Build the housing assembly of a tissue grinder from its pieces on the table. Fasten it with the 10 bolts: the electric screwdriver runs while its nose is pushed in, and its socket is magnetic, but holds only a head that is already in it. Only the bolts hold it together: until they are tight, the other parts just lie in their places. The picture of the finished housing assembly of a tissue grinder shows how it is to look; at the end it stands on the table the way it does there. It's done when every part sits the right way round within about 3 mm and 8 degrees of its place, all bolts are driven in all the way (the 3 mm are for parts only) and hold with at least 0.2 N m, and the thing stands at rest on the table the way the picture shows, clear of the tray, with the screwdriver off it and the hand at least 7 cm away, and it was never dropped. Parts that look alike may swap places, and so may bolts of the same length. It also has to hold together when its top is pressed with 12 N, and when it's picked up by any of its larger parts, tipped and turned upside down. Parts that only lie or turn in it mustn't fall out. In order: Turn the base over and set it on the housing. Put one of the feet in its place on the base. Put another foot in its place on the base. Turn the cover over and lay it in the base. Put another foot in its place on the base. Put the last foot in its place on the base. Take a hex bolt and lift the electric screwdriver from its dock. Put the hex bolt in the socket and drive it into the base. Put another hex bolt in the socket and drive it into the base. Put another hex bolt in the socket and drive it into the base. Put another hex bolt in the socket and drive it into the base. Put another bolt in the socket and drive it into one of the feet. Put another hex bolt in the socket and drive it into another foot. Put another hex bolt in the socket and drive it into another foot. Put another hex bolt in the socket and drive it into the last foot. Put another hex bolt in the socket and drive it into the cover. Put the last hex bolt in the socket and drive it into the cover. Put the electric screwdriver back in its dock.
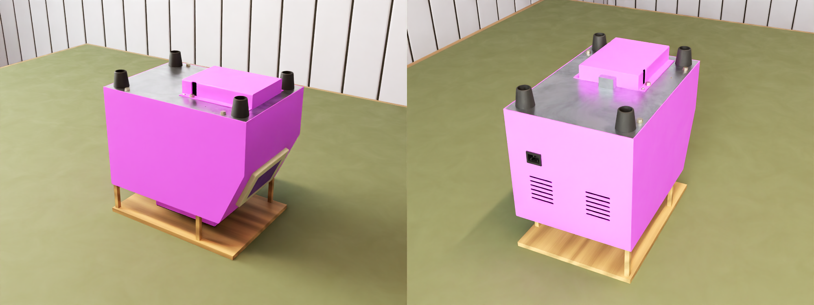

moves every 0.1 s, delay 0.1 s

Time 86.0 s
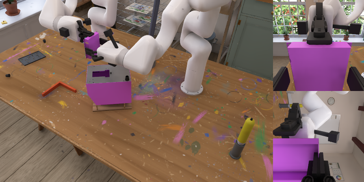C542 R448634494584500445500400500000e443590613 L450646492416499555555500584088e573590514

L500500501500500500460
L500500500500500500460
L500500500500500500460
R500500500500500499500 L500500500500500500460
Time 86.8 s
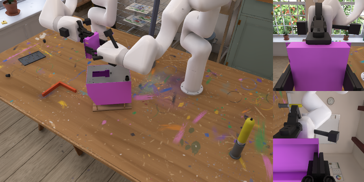C542 R448634494583500445499400500000e443590613 L450646492416499555555500584072e573590514

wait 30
R500500500500500500514
hold
hold
L500499500
hold
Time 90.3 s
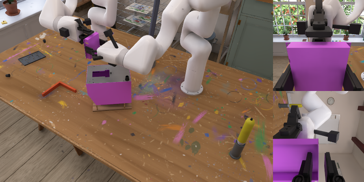C542 R448634494583500445500400500020e443590613 L450646492416499555555500584072e573590514

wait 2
R498500502
R495500504
R490499506 L501500500
R487500509499500501500 L502500499
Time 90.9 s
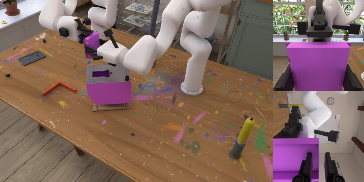C542 R447634495583500445499400500020e443590614 L450646492416499555555500584072e574590514

R480502513498500505500 L504500497
R473506516497499510514 L507501495
R466509517494497517500 L510502493500500497500
R463513517491495522500 L511503492499499493500
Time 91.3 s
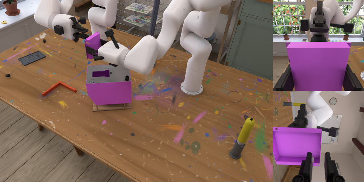C542 R439635499583504445506400503020e443590614 L452646491416499555555500584072e574590514

R459515518489493528500 L510505494498499488500
R456518519488491533500 L509508496497500484500
R453520518487489535500 L507511498496499479500
R452522516488486534500 L504512499495498475500
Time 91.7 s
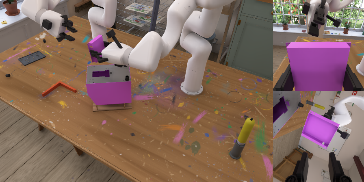C542 R421642508581531450547414523034e440590611 L456649488417516554553491584072e580590518

R453524515489484533500 L500513503494497473500
R452526516490482534500 L498514503494496472500
R455525516491480532500 L497513503493495474500
R454525517492478532500 L496515503493494473500
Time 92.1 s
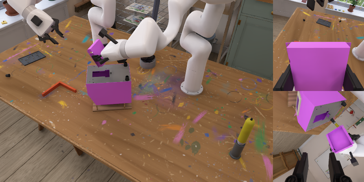C542 R404651514572556459569444545034e436590608 L457654489426546549545480587072e581590520

R454527517493475531500 L496515503492493473500
R454528517495474530500 L496514502492492474500
R454528515497472528500 L497513501492492475500
R452526513498471527500 L498514502491491475500
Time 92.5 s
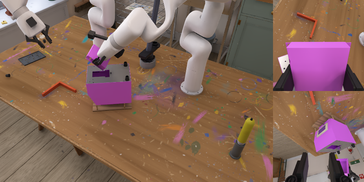C542 R385662521555579473566479572034e432591603 L455660490444575536528476593072e578590520

R454527514500471525500 L498513502490491475500
R455526515501472523500 L497513503490491476500
R456525515502474520500 L498515502489490476500
R457525514503477517500 L499515502489490478500
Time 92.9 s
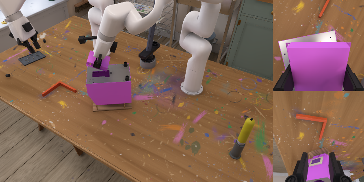C542 R366672527532594488535500594034e428592599 L454665491471594520508482598072e570591517

R454525513503482513500 L499514503490492482500
R452527513503487509500 L500511501492493486500
R452529512502493506500 L501509500494495490500
R455529510501496503500 L501505500496497494500
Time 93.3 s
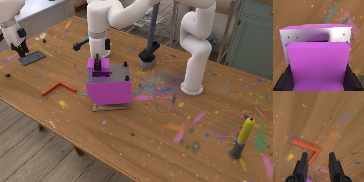C542 R345684534516599499508500600034e419595591 L454671491496600503491496600072e559593512

R456531510 L501503501
R456532513500500501500 L500501501500500499500
R459532512
R462532510 L500500500
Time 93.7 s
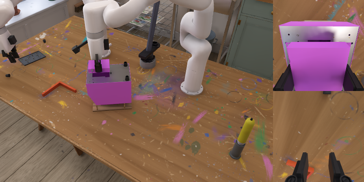C542 R326697538514599500506499600034e407603584 L454672491500600501490499599072e558593511

R470529509
R475521507
R483515507
R491509504
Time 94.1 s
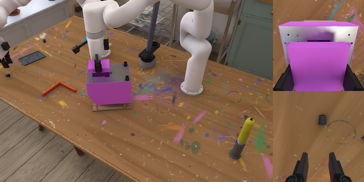C542 R315707541514599500506499600034e399609581 L454673491500600501490499599072e558593511

R496504501
hold
hold
hold
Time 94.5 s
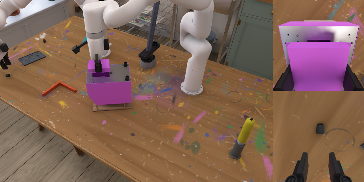C542 R313709543513599500506500600034e397611580 L454673491500600501490499599072e558593511

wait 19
L500500500
R499503501 L500503500
R499508501 L500507500501500499500
R499517501 L499513499502500498500
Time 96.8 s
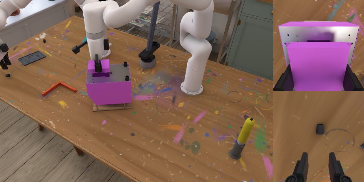C542 R312710543513599500506500600034e397611580 L454673491500600501490499599072e558593511

R499523501 L498515499502499498500
R499527502 L498514500
R499526502 L500512501
R499522500 L501509501
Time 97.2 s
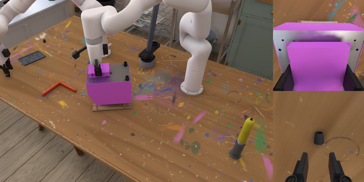C542 R312719543513599500506499600034e395614579 L453679491502600503489497599072e555594509

R499518500 L502507500
R498513501 L501505500
R499509501 L501504500
L500504500
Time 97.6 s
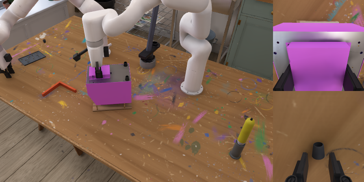C542 R311727544513599500506499600034e392617578 L454682491502600503489497599072e555594510

R500502500 L500505501
hold
hold
R500500500500500500466 L502504501
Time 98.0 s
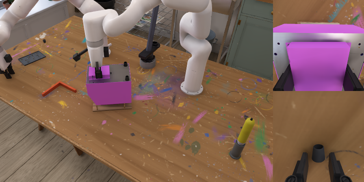C542 R312727544513599500506500600034e392617578 L454682491501600502489498599072e555594510

hold
hold
L502505500
hold
hold
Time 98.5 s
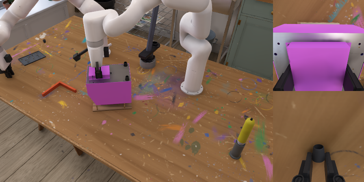C542 R312727544513599500506500600019e392617578 L454682491500600502489498599072e555594510

hold
hold
hold
hold
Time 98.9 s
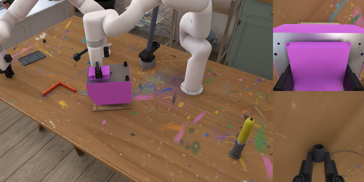C542 R312727544513599500506500600019e392617578 L454682491500600502489498599072e555594510

hold
hold
hold
hold
hold
hold
hold
hold
hold
hold
hold
hold
hold
hold
hold
hold
hold
L502505501
hold
hold
hold
L502505502
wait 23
L503505502
hold
hold
L502504501
hold
hold
hold
hold
hold
hold
hold
hold
hold
hold
hold
hold
hold
hold
hold
hold
hold
hold
L502505501
hold
L501506501
hold
hold
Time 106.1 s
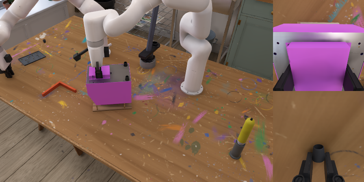C542 R312727544513599500506500600019e392617578 L454682491500600502489498599072e555594510

hold
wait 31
L502504500501500499515
hold
hold
